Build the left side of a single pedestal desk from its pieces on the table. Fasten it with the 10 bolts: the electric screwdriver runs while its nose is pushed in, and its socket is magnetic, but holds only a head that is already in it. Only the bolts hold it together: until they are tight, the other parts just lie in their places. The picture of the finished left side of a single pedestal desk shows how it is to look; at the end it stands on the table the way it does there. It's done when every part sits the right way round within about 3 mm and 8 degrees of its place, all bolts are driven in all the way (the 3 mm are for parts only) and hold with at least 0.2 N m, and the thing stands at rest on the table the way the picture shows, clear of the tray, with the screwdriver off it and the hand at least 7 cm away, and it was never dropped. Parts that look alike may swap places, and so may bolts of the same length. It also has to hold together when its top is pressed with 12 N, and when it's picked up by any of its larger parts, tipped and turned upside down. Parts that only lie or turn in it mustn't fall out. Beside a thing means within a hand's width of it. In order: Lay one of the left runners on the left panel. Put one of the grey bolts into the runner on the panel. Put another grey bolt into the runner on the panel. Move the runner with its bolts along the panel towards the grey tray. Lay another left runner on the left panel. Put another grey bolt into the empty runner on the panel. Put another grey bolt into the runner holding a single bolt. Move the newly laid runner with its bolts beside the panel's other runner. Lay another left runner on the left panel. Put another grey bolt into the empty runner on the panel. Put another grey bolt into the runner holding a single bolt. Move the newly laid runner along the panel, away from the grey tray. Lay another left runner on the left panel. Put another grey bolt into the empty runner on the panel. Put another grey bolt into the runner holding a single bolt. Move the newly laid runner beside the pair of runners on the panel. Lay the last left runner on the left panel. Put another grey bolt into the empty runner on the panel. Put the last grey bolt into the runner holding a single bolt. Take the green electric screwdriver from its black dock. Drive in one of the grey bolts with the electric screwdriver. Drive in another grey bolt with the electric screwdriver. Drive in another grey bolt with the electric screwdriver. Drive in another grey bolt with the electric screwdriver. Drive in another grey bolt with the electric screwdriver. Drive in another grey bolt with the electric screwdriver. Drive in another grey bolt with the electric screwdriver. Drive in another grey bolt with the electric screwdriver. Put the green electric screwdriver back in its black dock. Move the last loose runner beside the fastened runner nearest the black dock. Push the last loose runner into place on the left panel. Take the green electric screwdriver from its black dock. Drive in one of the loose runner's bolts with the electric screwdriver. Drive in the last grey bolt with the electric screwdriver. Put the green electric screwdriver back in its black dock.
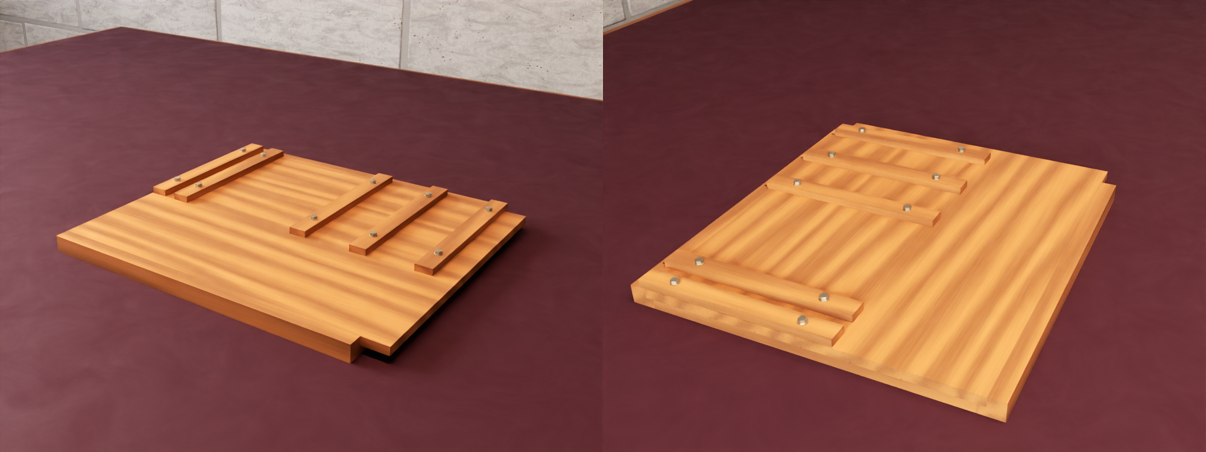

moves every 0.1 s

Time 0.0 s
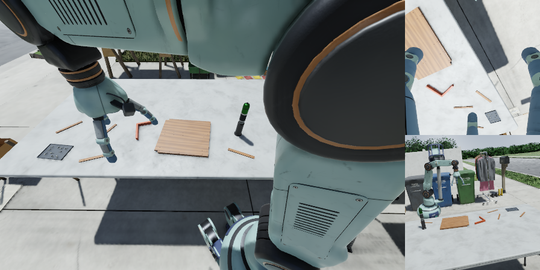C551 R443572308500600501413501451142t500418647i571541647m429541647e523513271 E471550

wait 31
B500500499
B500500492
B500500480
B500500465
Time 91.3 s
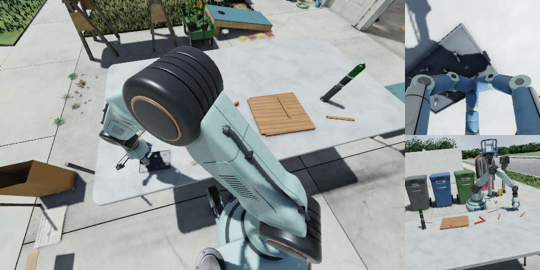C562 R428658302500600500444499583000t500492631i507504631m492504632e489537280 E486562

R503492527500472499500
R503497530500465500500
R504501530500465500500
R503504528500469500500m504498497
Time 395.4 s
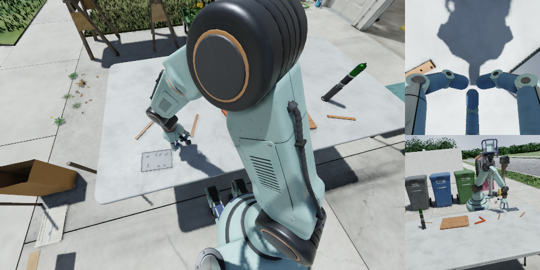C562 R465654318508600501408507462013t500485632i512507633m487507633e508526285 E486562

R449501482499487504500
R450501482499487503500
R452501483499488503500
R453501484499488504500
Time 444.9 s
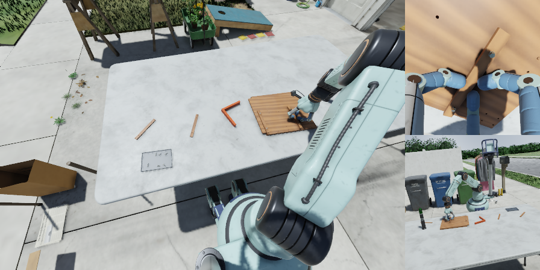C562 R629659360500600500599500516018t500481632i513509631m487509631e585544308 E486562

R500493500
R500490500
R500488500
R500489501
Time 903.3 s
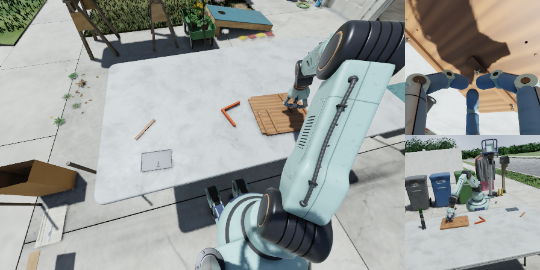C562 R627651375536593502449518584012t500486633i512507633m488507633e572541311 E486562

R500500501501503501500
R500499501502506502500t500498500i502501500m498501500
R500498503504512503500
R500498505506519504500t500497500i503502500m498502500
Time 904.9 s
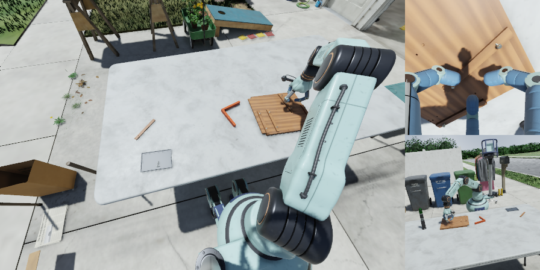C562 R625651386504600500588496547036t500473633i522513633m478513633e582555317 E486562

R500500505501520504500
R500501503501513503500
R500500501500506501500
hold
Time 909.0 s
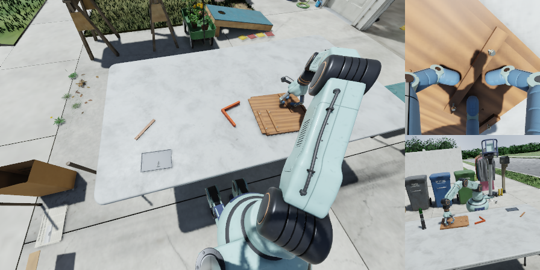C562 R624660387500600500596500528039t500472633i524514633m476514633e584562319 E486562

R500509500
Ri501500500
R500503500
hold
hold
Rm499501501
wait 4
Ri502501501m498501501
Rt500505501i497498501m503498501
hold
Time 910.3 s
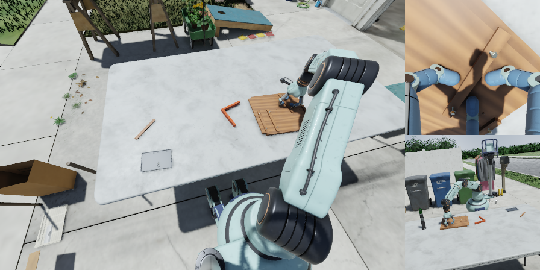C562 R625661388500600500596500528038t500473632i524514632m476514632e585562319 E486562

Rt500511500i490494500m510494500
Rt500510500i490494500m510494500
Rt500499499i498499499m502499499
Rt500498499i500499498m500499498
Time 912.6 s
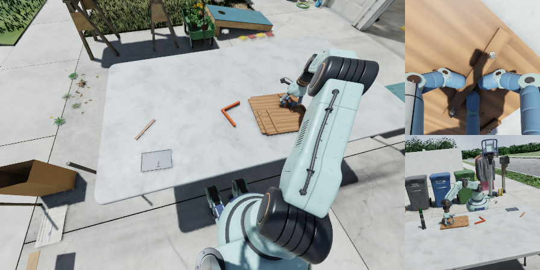C562 R625661388500600500596500528019t500481632i514509631m486509631e585563319 E486562

R500499500
R500498500
R500498500i499499499m501499499
R500498500i498498499m502499499
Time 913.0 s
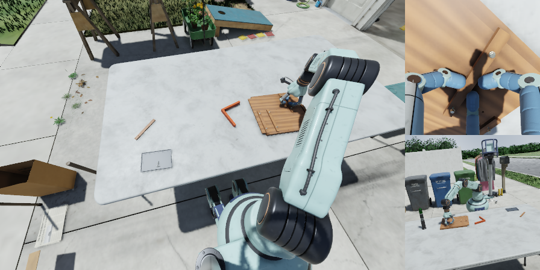C562 R625660388500600500596500528019t500481632i514509631m486509631e585562319 E486562

R500497500
R500497500
R500496500t500503499
R500494500
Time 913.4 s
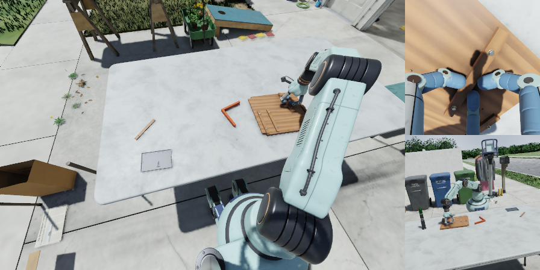C562 R625658388500600500596500528018t500481632i514509631m487509631e584561319 E486562

R500491500
R500488500
R500488500m500498499
R500491500
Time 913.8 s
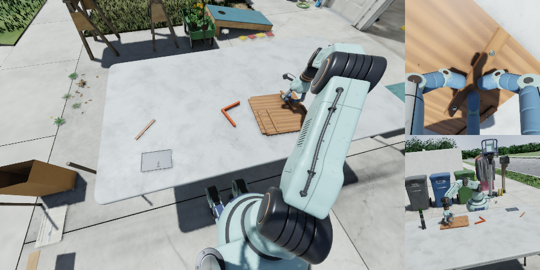C562 R625654388500600500596500528017t500482632i513509631m487509631e584559318 E486562

R500495500
hold
Rt500502499
hold
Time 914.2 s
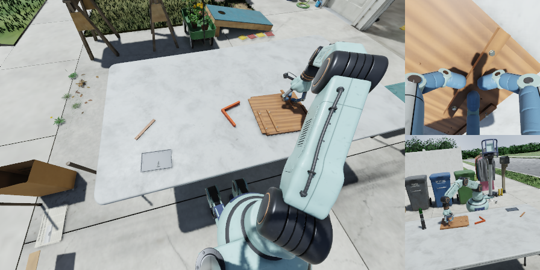C562 R625653388500600500596500528017t500482632i513509631m487509631e584559318 E486562

hold
hold
hold
hold
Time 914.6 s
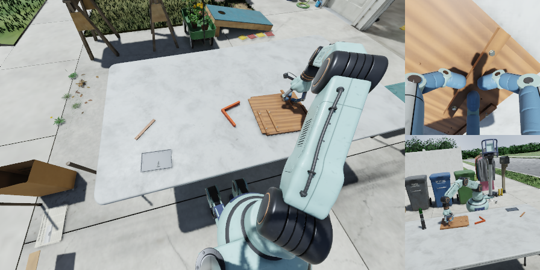C562 R625653388500600500596500528017t500482632i513509631m487509631e584559318 E486562

hold
hold
hold
hold
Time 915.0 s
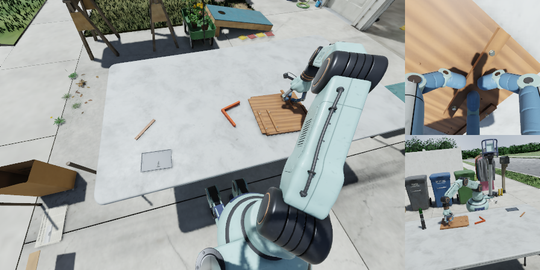C562 R625653388500600500596500528017t500482632i513509631m487509631e584559318 E486562

hold
hold
hold
hold
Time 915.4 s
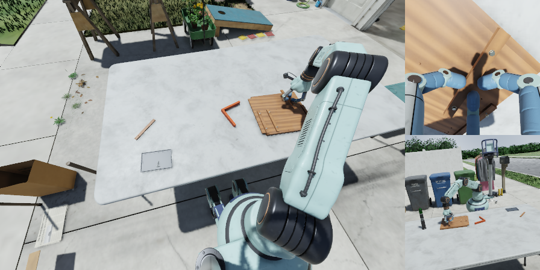C562 R625653388500600500596500528017t500482632i513509631m487509631e584559318 E486562

hold
hold
hold
hold
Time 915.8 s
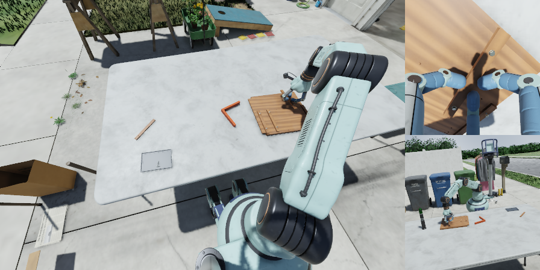C562 R625653388500600500596500528017t500482632i513509631m487509631e584559318 E486562

hold
hold
hold
hold
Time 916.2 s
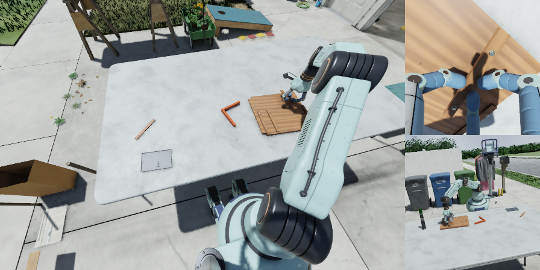C562 R625653388500600500596500528017t500482632i513509631m487509631e584559318 E486562

hold
hold
hold
hold
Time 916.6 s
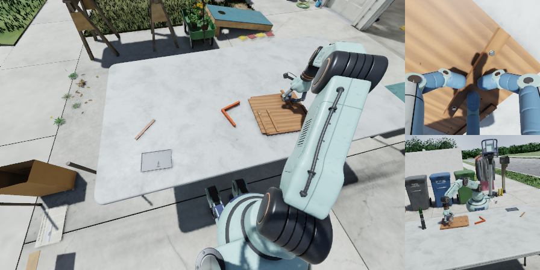C562 R625653388500600500596500528017t500482632i513509631m487509631e584559318 E486562

hold
hold
hold
hold
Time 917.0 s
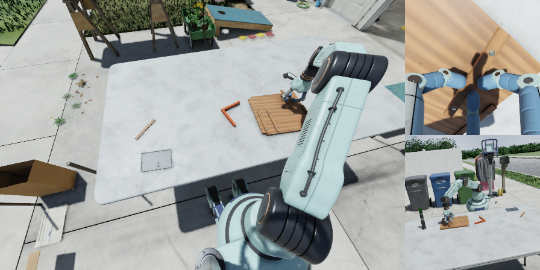C562 R625653388500600500596500528017t500482632i513509631m487509631e584559318 E486562

hold
hold
hold
hold
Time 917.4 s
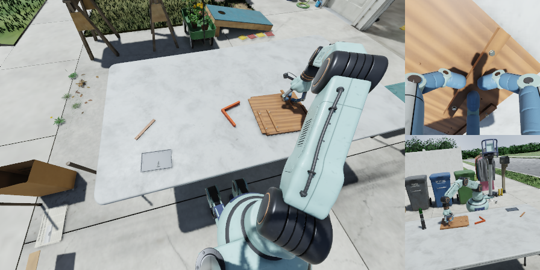C562 R625653388500600500596500528017t500482632i513509631m487509631e584559318 E486562

hold
R500500499
R499500497
R498500494500501500500
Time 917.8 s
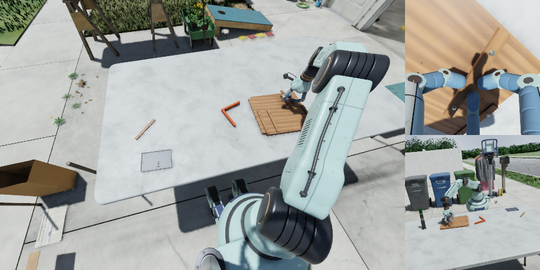C562 R624653387500600500596500528017t500482632i513509631m487509631e584558317 E486562

R497500491501502499500
R496500487
R495500484500502498500
R494500481500503498500m501498500
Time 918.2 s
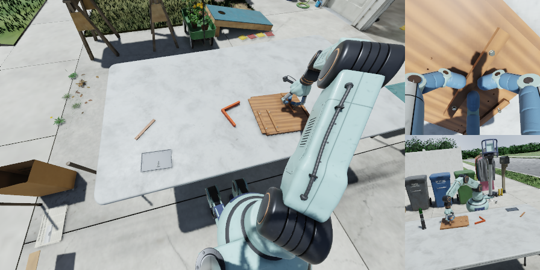C562 R622653381502600501597498525017t500482632i513509631m487509631e581551315 E486562

R493500479500502498500
R493500478500502498500
R493500478500503498500
R493500477500503498500
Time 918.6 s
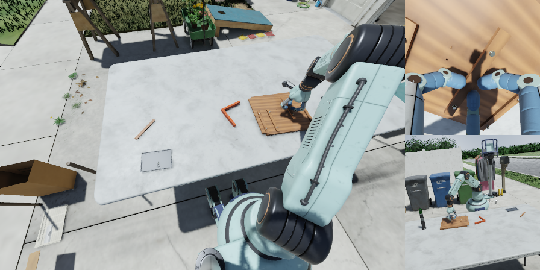C562 R619653371505600501598494521017t500482632i513509631m487509632e578542310 E486562

R492500478500503498500
R492501479500503498500
R493503481500503499500
R495504483500502499500
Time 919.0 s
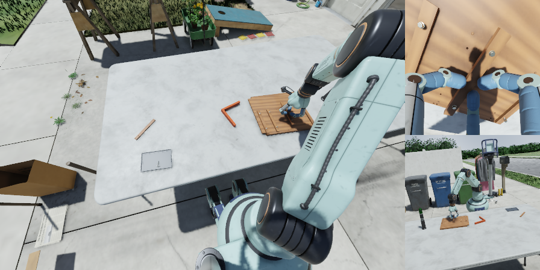C562 R616654362508600502598492517017t500482632i513509631m487509632e575536306 E486562

R496506486500501499500
R497506491500501499500
R498506494
R499506496
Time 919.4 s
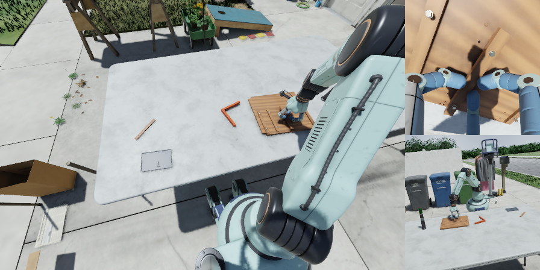C562 R615657358509600502598491516017t500482632i513509631m487509632e574534305 E486562

R500504499
R500503500
hold
hold
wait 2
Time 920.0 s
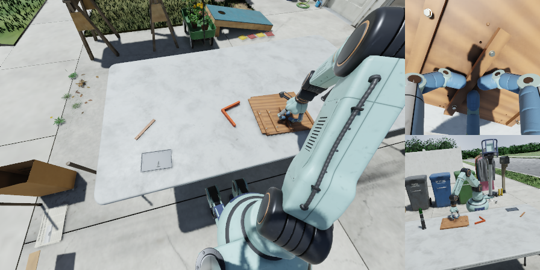C562 R615658358509600502598491516017t500482632i513509631m487509632e574535305 E486562

hold
hold
hold
hold
hold
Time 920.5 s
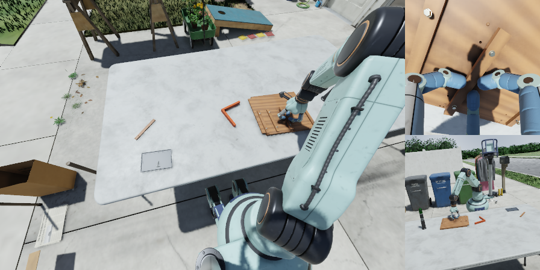C562 R615658358509600502598491516017t500482632i513509631m487509632e574535305 E486562

hold
hold
hold
hold
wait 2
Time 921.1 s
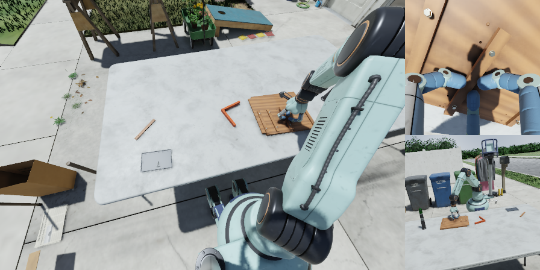C562 R615658358509600502598491516017t500482632i513509631m487509632e574535305 E486562

hold
hold
hold
hold
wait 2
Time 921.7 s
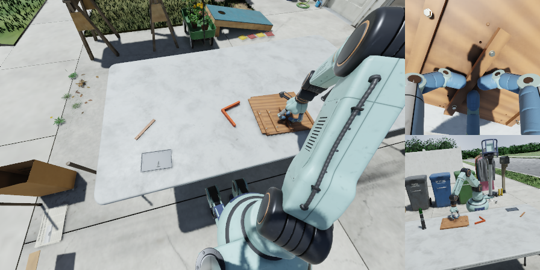C562 R615658358509600502598491516017t500482632i513509631m487509632e574535305 E486562

hold
hold
hold
hold
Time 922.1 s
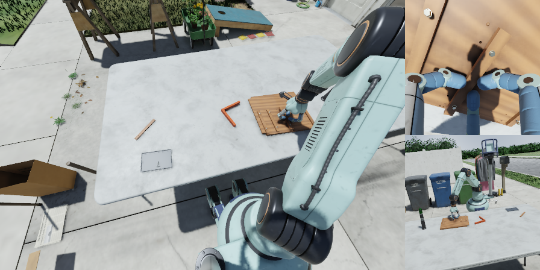C562 R615658358509600502598491516017t500482632i513509631m487509632e574535305 E486562

hold
hold
hold
hold
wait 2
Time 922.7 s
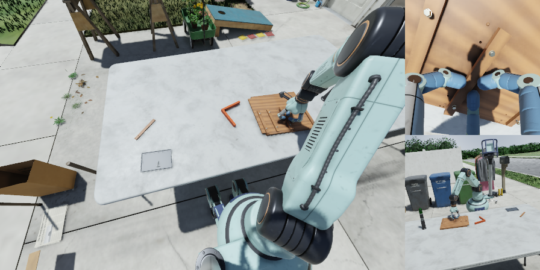C562 R615658358509600502598491516017t500482632i513509631m487509632e574535305 E486562

hold
hold
hold
hold
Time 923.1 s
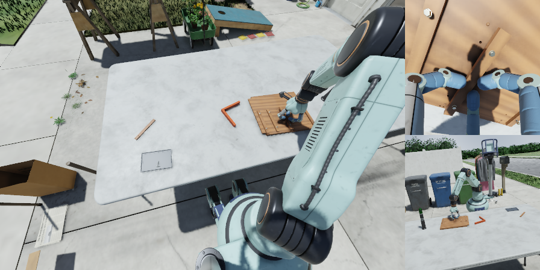C562 R615658358509600502598491516017t500482632i513509631m487509632e574535305 E486562

hold
hold
hold
R499500500
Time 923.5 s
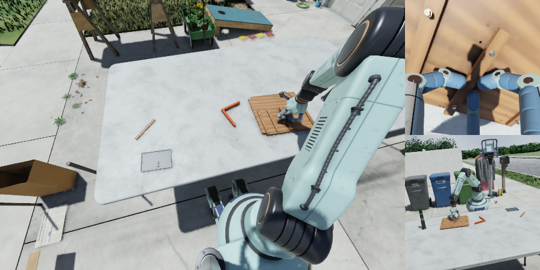C562 R615658358509600502598491516017t500482632i513509631m487509632e574535305 E486562

R496500500
R493500500499501499500
R492500500
R492501499499500500500
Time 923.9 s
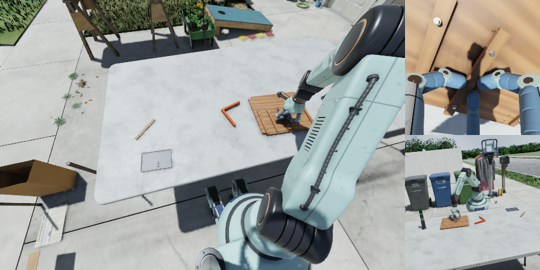C562 R612658358510600501598490515017t500482632i513509631m487509632e572535305 E486562

hold
hold
hold
hold
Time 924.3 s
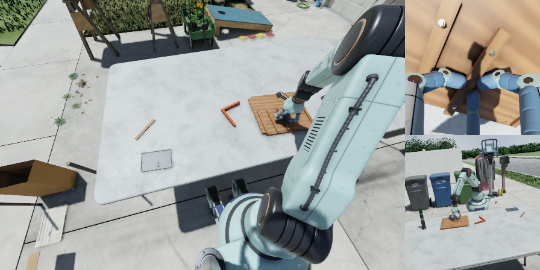C562 R611658357510600501598490515017t500482632i513509631m487509632e572534305 E486562

hold
hold
hold
hold
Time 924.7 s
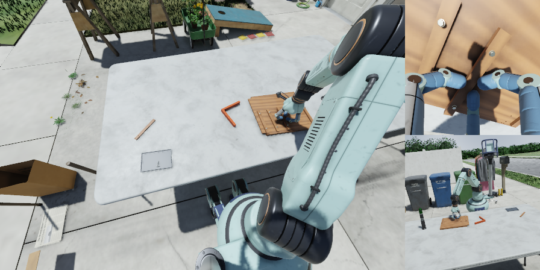C562 R611658357510600501598490515017t500482632i513509631m487509632e572534305 E486562

hold
hold
hold
hold
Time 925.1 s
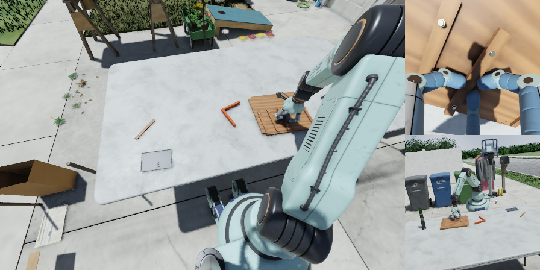C562 R611658357510600501598490515017t500482632i513509631m487509632e572534305 E486562

R500501501
R500502501
R500503500
R500503500
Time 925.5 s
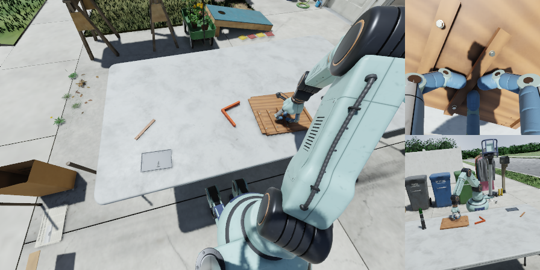C562 R611659358510600501598490515017t500482632i513509631m487509632e572535306 E486562

R500503500
R500503500
R500502500
R500502500t500503499i498498499m501498499
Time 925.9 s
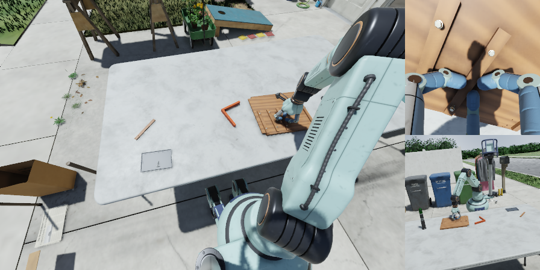C562 R611660358510600501598490515017t500482632i513509631m487509632e572536306 E486562

hold
R500502500
Rt500502500i499498499
hold
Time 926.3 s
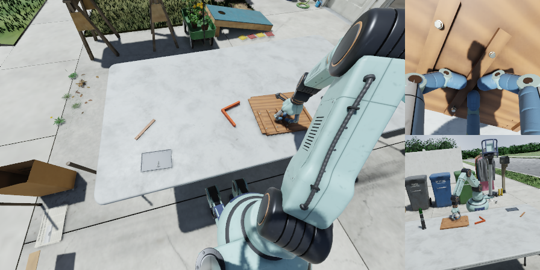C562 R611660358510600501598490515016t500482631i513509631m487509632e573536306 E486562

hold
hold
hold
Ri499497499
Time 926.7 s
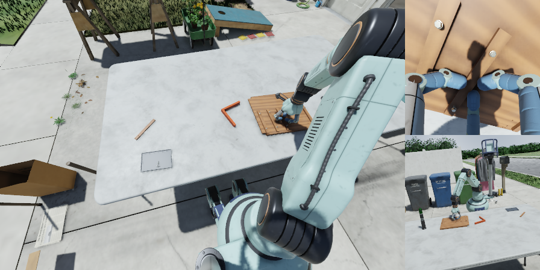C562 R611660358509600501598491515016t500482631i513509631m487509632e573536306 E486562

hold
hold
hold
R500501500
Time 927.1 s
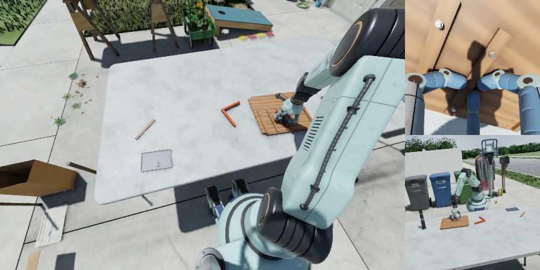C562 R611660358509600501598491515016t500482631i513509631m487509632e573536306 E486562

R500500500
Rt500501500i500499500m500499500
Rt500499500i501500500m499500500
Rt500497500i503502500m497502500
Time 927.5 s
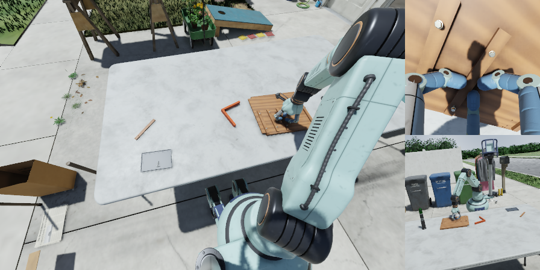C562 R611660358510600501598490515017t500482632i513509631m487509632e573536306 E486562

hold
hold
Ri502501500m498501500
R500499501i502500501m498500501
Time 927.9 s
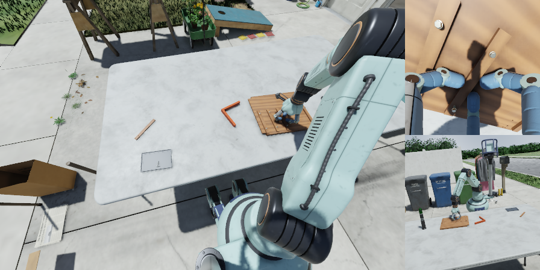C562 R611660358510600501598490515023t500479632i516511632m484511632e573536306 E486562

Rt500500501i502500501m498500501
R500496500
R500491499t500497500i504502500m496501500
R500482500t500493500i507503500m493503500
